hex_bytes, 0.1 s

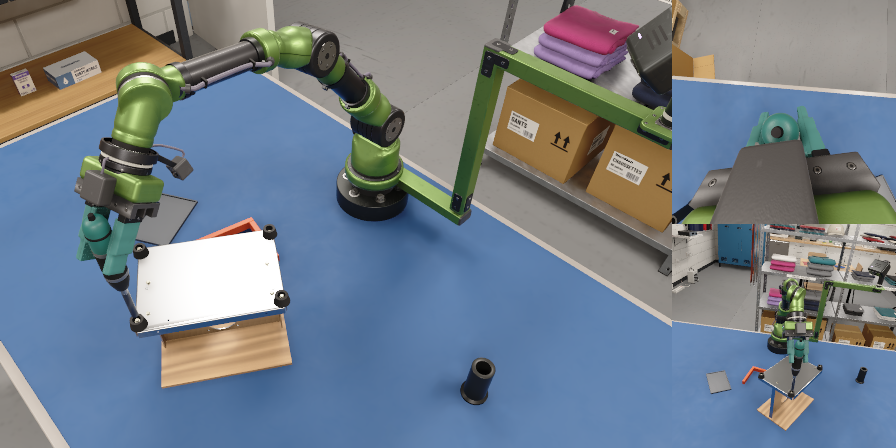R -300 555 467, -32 78 -53, -87 -1 50, 37. Camera 913, 0 72 69, 100 -1 0

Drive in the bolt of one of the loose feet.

7E68088107AD7FA86DFFF
